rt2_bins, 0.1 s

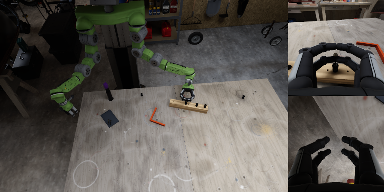R 559 -370 137, 0 -1 -100, 50 87 -1, 28, tips 18 -22 147, 18 22 147, -18 22 147, -18 -22 147. L 517 534 125, 93 -25 -26, -26 -97 0, 0, tips 18 7 130, 18 -5 130, -18 -8 130, -18 7 130. Base. Camera 1278 241 1286, -59 -3 -81, 4 100 -7

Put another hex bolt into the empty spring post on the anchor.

0 128 128 128 128 128 128 198 128 128 128 128 128 128 128 128 128 128 128 128 127 129 128 126 120 128 255 128 128 128 128 128 128 128 128 128 128 128 128 128 128 128
